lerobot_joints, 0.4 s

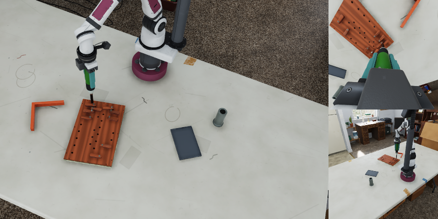R joints 20 15 109 -18 65 -4, 334 -125 194, 0 0 -100, -56 -83 0, 34. Camera 1062 356 1255, -56 -13 -82, -37 92 11
{"j1.pos": 20.4, "j2.pos": 15.4, "j3.pos": 109.3, "j4.pos": -17.7, "j5.pos": 64.7, "j6.pos": -3.8, "grip.pos": 42}

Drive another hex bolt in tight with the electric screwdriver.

{"j1.pos": 20.5, "j2.pos": 15.1, "j3.pos": 111.4, "j4.pos": -17.0, "j5.pos": 62.5, "j6.pos": -3.2, "grip.pos": 1}
